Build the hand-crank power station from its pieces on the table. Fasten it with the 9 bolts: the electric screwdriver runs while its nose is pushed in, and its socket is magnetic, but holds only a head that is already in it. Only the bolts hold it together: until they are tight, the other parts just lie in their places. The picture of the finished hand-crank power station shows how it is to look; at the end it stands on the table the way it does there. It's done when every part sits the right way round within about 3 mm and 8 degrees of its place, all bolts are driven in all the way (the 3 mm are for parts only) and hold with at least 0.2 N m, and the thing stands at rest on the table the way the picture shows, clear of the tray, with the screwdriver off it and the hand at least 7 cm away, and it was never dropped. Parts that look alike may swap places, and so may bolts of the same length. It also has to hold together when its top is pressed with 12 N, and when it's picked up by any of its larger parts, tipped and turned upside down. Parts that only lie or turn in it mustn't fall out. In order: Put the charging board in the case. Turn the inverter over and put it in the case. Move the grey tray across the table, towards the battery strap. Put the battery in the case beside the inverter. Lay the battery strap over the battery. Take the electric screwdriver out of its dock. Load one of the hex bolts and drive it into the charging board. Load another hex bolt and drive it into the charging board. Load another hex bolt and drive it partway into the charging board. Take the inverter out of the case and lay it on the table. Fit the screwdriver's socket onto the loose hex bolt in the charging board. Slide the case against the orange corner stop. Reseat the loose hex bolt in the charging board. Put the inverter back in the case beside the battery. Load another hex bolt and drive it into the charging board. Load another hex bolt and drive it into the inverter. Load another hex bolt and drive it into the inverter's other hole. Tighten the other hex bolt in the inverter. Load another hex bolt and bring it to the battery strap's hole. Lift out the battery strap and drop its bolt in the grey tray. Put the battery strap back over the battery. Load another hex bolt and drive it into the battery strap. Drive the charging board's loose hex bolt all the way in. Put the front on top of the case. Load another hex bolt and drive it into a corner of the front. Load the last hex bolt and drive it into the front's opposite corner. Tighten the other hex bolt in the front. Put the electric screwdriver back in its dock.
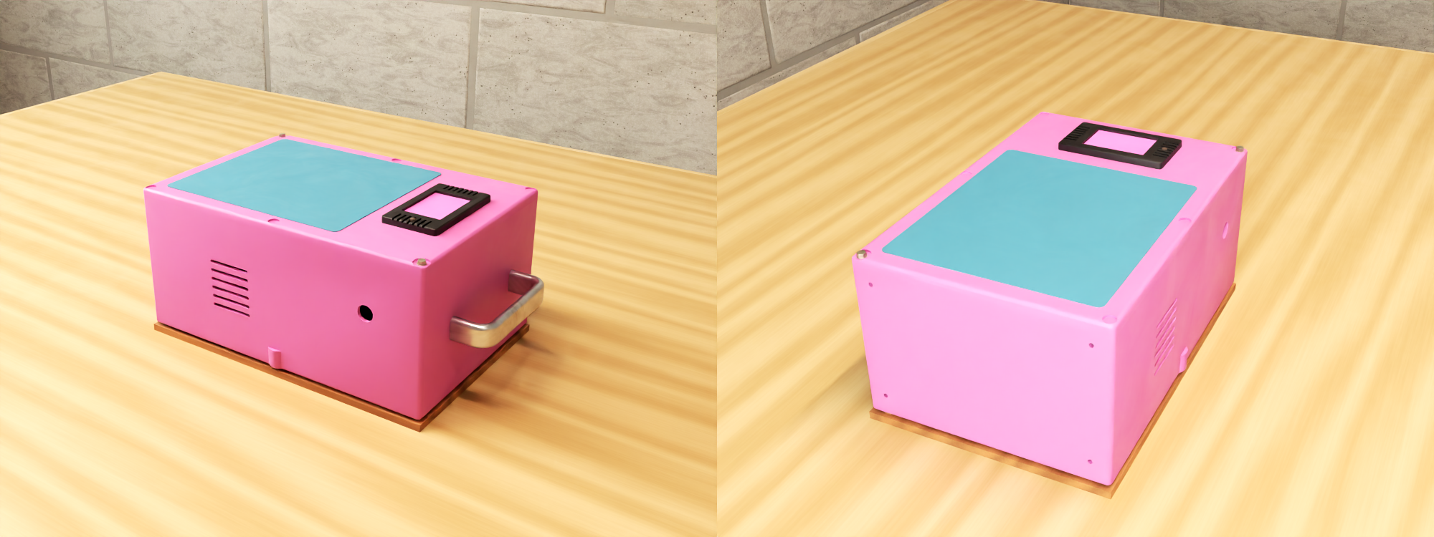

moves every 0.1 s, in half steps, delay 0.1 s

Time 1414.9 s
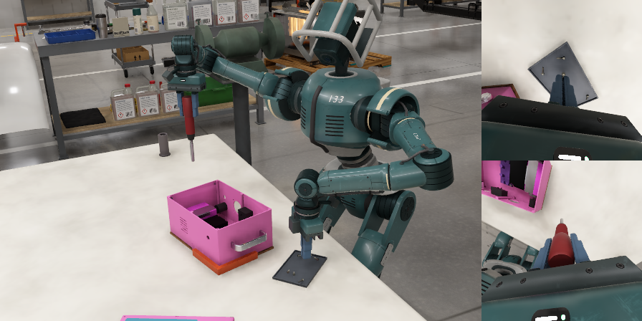C522 R454626664499600498406500534034e462597736 L534698570496600508531508405002e608629549

R578496435 L499472532550438514500
R579494433e504466438 L499470532554438508500
R581492431 L501470532558440504500
R579494431 L501470532560442500500
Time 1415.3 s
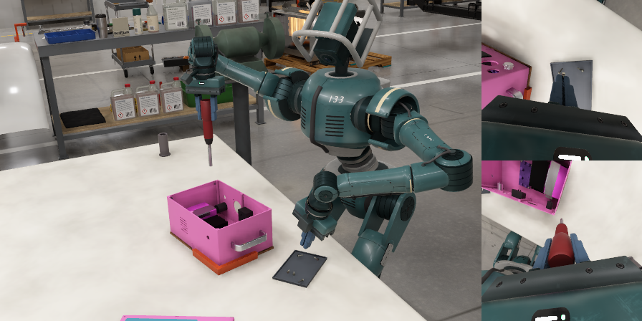C522 R470626651499600498406500534034e462591724 L534692577477591535565541436002e620631551

R579498431 L501470530562446496500
R579496433e521470425 L501468528566450492500
R578492435 L501466528570454489500
R576492437 L501466528571460485500
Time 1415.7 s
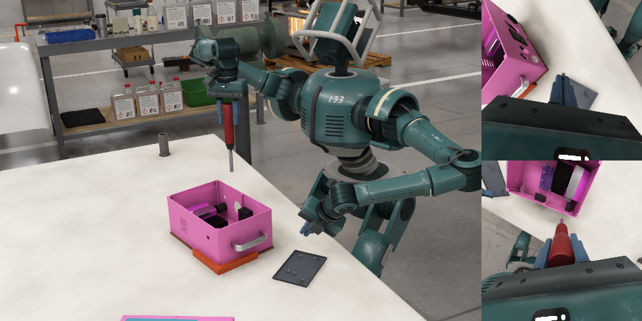C522 R487625636499600498406500534034e465584708 L534685583459569560582556491002e630633553

R576492435 L501464528573464483500
R579494431 L503464528575470481500e514506507
R581496429 L505464526577474477500
R581496431 L501466526571482479500
